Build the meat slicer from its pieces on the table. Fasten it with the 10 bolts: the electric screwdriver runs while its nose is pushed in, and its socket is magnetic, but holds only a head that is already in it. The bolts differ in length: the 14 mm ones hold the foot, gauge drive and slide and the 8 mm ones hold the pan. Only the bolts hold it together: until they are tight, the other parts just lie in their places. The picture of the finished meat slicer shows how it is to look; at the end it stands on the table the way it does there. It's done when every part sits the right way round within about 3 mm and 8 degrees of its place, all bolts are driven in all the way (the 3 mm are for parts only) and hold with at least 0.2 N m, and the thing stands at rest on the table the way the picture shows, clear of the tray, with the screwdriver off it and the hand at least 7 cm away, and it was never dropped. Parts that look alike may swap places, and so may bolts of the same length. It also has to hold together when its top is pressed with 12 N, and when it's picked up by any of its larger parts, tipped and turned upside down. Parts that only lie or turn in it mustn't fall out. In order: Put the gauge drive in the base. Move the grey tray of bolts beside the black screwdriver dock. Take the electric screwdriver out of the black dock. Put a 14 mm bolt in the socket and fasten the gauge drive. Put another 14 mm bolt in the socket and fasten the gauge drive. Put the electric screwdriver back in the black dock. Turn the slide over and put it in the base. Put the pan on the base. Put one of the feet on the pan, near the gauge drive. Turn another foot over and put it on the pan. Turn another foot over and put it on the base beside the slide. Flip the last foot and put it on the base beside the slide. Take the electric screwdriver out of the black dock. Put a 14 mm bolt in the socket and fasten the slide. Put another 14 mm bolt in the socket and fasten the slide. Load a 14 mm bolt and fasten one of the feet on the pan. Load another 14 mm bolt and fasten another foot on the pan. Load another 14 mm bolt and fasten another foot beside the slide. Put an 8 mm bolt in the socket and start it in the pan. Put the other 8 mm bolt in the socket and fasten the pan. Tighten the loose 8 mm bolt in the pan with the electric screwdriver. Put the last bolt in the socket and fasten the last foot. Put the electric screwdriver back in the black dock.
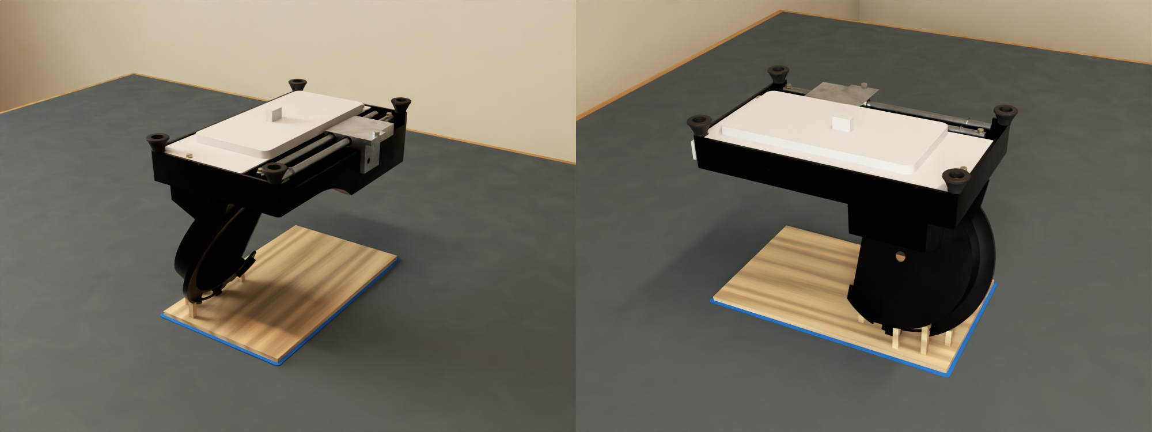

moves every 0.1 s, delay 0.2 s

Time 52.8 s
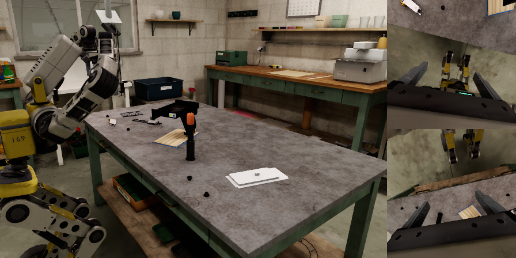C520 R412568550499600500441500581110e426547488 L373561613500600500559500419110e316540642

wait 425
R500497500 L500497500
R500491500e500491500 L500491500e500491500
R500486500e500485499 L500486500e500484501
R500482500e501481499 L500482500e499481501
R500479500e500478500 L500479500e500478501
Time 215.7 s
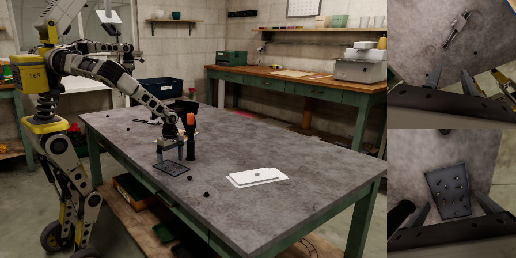C520 R478643534501600500432501427107e425542513 L400584703500600500495500400045e328529707

R499464499
R500476499
R501489499
R500497500
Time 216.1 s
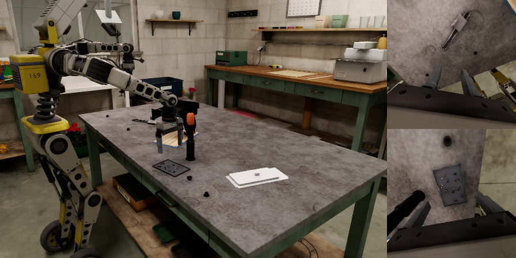C520 R477625533501600500432501427107e418539505 L400584703500600500495500400045e328528707

hold
hold
hold
hold
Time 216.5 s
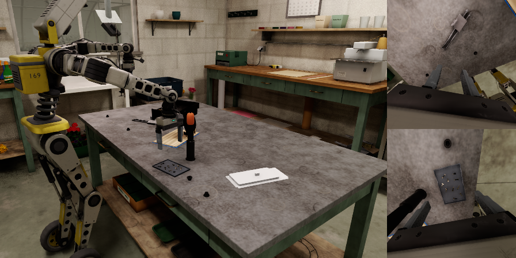C520 R478622533500600500432501427107e417539505 L400584703500600500495500400045e328528707

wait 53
R500499501 L501500499500499500505
R498497505 L503500495500496499500
R495494512 L506500488500492497504
R491489520 L510500480500486495500
R488485528 L514499473501481494509
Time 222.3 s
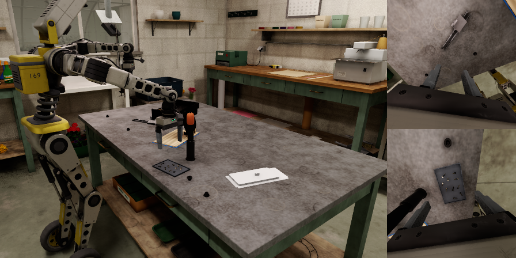C520 R477622534500600500432500427107e417539505 L400584702500600500498500400050e328528707

R486482533 L518498467502477493500
R484481536 L520498464503474492505
R483480537 L520499464503473491500e517491487
R483480538 L518499467503474492500
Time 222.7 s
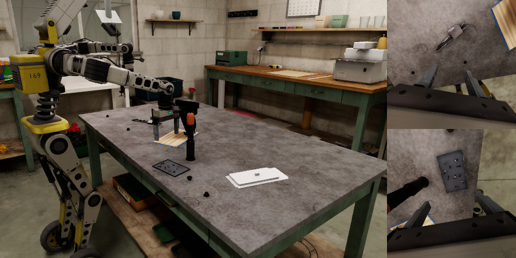C520 R472615546500600500432500427107e417539504 L406584691509600503525501403063e331528705

R483479537 L515499470503477494500
R483479537 L513500475503481495500
R482479538 L509499483502487496500
R482479539 L505499491501493498505
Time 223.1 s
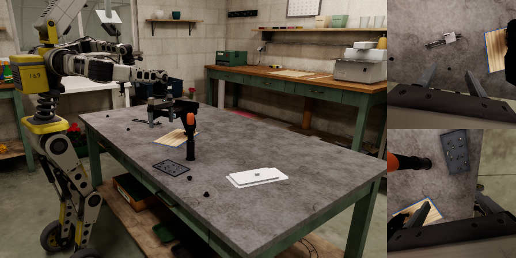C520 R464606562500600500432500427107e420539507 L414583676517598513559501420068e339524698

R482479539 L502500497501497499500
R483479538 L500500499500499500497
R483478538e519495524
R484479537
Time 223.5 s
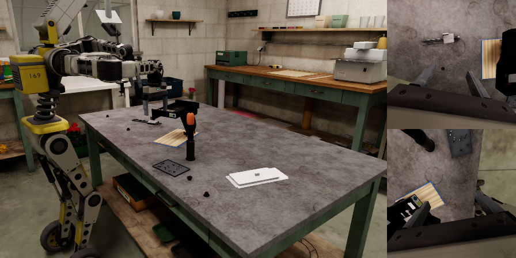C520 R456597579500600500432500427107e426539514 L417583671518597518570500428073e343524695

R485483532
R487487525e511495519
R492490517 L500500500
R495495510
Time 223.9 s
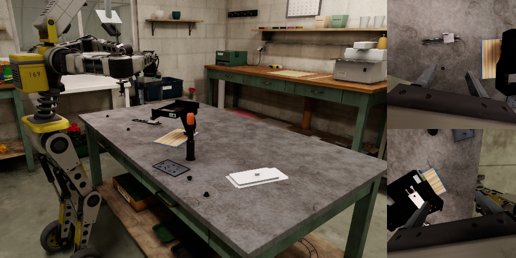C520 R449588595500600500432500426107e434538524 L417583671518597518570500428070e343523695

hold
hold
hold
hold
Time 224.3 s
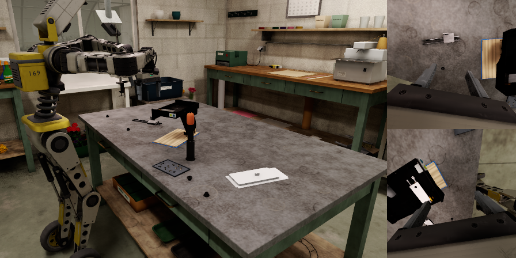C520 R447585600500600500432500426107e437536529 L417583671518597518570500428070e343522695

R500500500
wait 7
B500500502
R500500502 L499500502 B500500507
R499500506500498500500 L496500505500499500500 B500500514
R499500511500497500500 L493500508500497500500 B500500521
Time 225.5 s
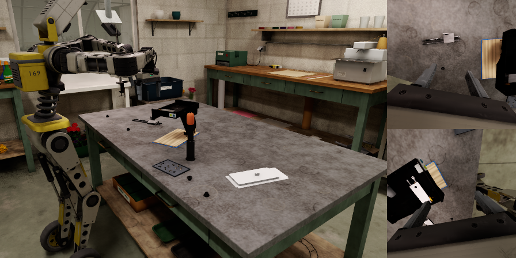C520 R447585600500600500432500426107e437536529 L417583671518597518570500428070e343522695

R499500514500497500500 L491500510500497500500 B500500529
R498500514500497500500 L491500510500497500500 B500500536
R497500514500497500500 L490500510500497500500 B500500542
R497499513500497500500 L490500509500497500500 B500500548
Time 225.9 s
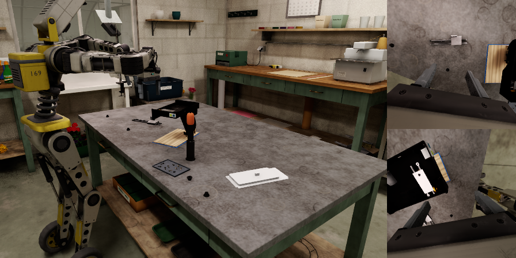C520 R446585612500600500440500420107e442537540 L409583680516597520576500435070e334522698

R497499512500497500500 L490500508500497500500 B500500554
R497500512500497500500 L491500507500497500500 B500500560
R496500511500498500500 L491500506500497500500 B500500565
R495500509501498500500 L491500505500497500500 B500500569
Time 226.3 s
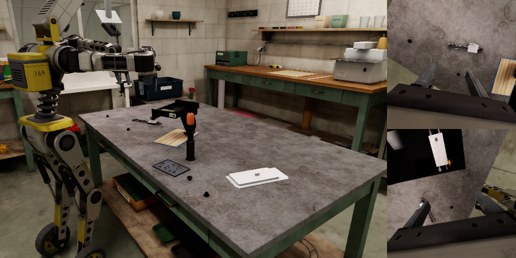C520 R440585635500600500456499410107e450537564 L391583695512597522587500451070e314522701

R496500508501498500500 L491500504 B500500572
R496500507500498500500 L493500503500499500500 B500500576
R496500506500498500500 L494500502500498500500 B500500579
R496500505 L494500502 B500500580
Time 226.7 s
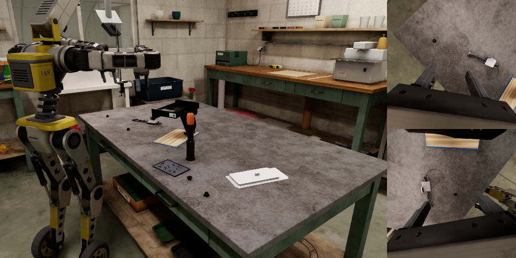C520 R426585663499600500480500402107e452537596 L364583709507597525597500474070e288522698

R497500503 L495499501500499500500 B500500581
R498499502500499500500 L497499500 B500500582
B500500582
R499500501 L499500500 B500500581
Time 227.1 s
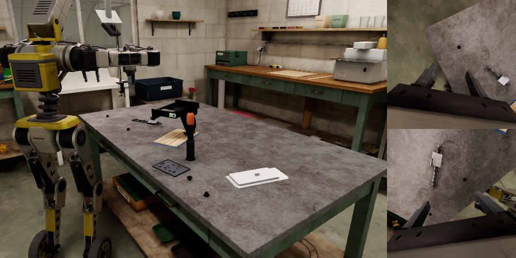C520 R404585688499600500506500400107e447537630 L331583716500597526600500501070e261522686

R500500500 L500500500 B500500580
R501500499 L502500500 B500500578
R503500498501501500500 L504500500 B500500575
R505500498 L505500501500501500500e505496501 B500500571
